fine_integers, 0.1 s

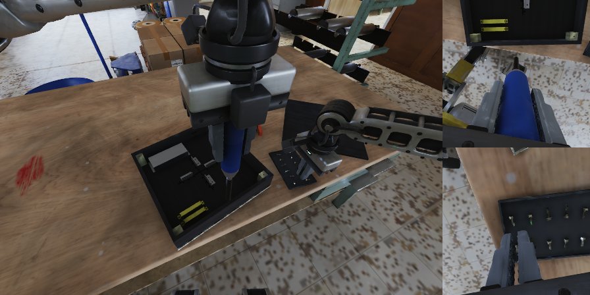R 423 -246 808, 0 0 -100, 94 35 0, 6. L 299 -19 1063, 0 0 -100, 34 -94 0, 32. Base. Head -1 48. Camera 119 -1 1267, 67 -1 -75, -1 -100 0
42258,-24575,80780,-17927,-25762,9,614,29898,-1855,106313,-30912,-5351,50,3150,0,0,0,-141,8417

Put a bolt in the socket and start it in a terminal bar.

41955,-24268,79307,-17937,-25769,8,565,29891,-1851,106397,-30913,-5351,50,49,-1,8,4,-148,8417
